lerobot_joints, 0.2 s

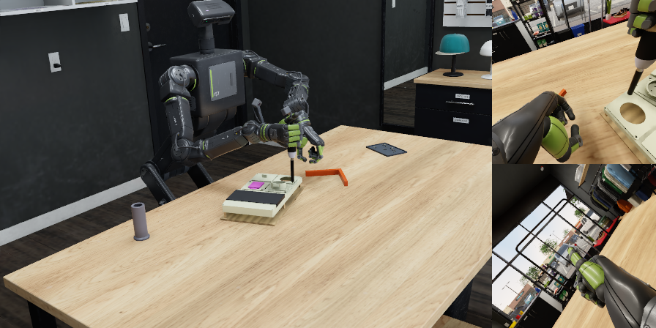R joints 33 26 -20 89 -17 -24 136, 698 -244 238, 80 59 8, 59 -80 9, 0, tips 66 95 80, 22 34 71, 5 29 65, -11 28 64, -28 40 72. L joints 78 -4 -86 56 50 -60 84, 612 -139 64, -3 -36 -93, -99 -14 8, 2, tips 18 -35 106, 18 -59 108, 7 -44 74, -10 -40 66, -21 -39 59. Torso joints 335. Base. Camera 1712 -1724 731, -62 71 -32, 76 64 -6
{"right_j1.pos": 33.5, "right_j2.pos": 25.9, "right_j3.pos": -19.5, "right_j4.pos": 89.1, "right_j5.pos": -16.9, "right_j6.pos": -24.3, "right_j7.pos": 135.6, "right_grip.pos": 0, "right_thumb_x.pos": 65.5, "right_thumb_y.pos": 95.3, "right_thumb_z.pos": 79.7, "right_index_x.pos": 22.1, "right_index_y.pos": 33.8, "right_index_z.pos": 70.5, "right_middle_x.pos": 5.1, "right_middle_y.pos": 29.1, "right_middle_z.pos": 64.8, "right_ring_x.pos": -10.8, "right_ring_y.pos": 28.1, "right_ring_z.pos": 64.3, "right_little_x.pos": -27.9, "right_little_y.pos": 39.9, "right_little_z.pos": 72.2, "left_j1.pos": 77.9, "left_j2.pos": -4.3, "left_j3.pos": -86.0, "left_j4.pos": 56.0, "left_j5.pos": 50.1, "left_j6.pos": -59.9, "left_j7.pos": 83.9, "left_grip.pos": 2, "left_thumb_x.pos": 17.9, "left_thumb_y.pos": -34.5, "left_thumb_z.pos": 106.0, "left_index_x.pos": 18.4, "left_index_y.pos": -59.3, "left_index_z.pos": 107.6, "left_middle_x.pos": 6.5, "left_middle_y.pos": -43.6, "left_middle_z.pos": 73.9, "left_ring_x.pos": -10.2, "left_ring_y.pos": -40.3, "left_ring_z.pos": 66.0, "left_little_x.pos": -21.4, "left_little_y.pos": -39.1, "left_little_z.pos": 59.2, "t1.pos": 335.3, "forward.pos": 0.0, "left.pos": 0.0, "turn_left.pos": 0.0}

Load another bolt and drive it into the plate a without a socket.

{"right_j1.pos": 32.9, "right_j2.pos": 25.1, "right_j3.pos": -18.8, "right_j4.pos": 88.6, "right_j5.pos": -17.8, "right_j6.pos": -23.6, "right_j7.pos": 136.0, "right_grip.pos": 0, "right_thumb_x.pos": 64.0, "right_thumb_y.pos": 95.6, "right_thumb_z.pos": 79.5, "right_index_x.pos": 22.0, "right_index_y.pos": 36.8, "right_index_z.pos": 65.4, "right_middle_x.pos": 5.1, "right_middle_y.pos": 33.6, "right_middle_z.pos": 58.7, "right_ring_x.pos": -11.4, "right_ring_y.pos": 30.3, "right_ring_z.pos": 59.7, "right_little_x.pos": -27.9, "right_little_y.pos": 40.0, "right_little_z.pos": 71.1, "left_j1.pos": 77.9, "left_j2.pos": -4.3, "left_j3.pos": -86.0, "left_j4.pos": 55.9, "left_j5.pos": 50.2, "left_j6.pos": -59.9, "left_j7.pos": 83.8, "left_grip.pos": 2, "left_thumb_x.pos": 18.0, "left_thumb_y.pos": -34.6, "left_thumb_z.pos": 106.0, "left_index_x.pos": 18.3, "left_index_y.pos": -59.3, "left_index_z.pos": 107.5, "left_middle_x.pos": 6.5, "left_middle_y.pos": -43.7, "left_middle_z.pos": 73.9, "left_ring_x.pos": -10.2, "left_ring_y.pos": -40.2, "left_ring_z.pos": 66.0, "left_little_x.pos": -21.2, "left_little_y.pos": -39.2, "left_little_z.pos": 59.2, "t1.pos": 335.2, "forward.pos": 0.0, "left.pos": 0.0, "turn_left.pos": 0.0}
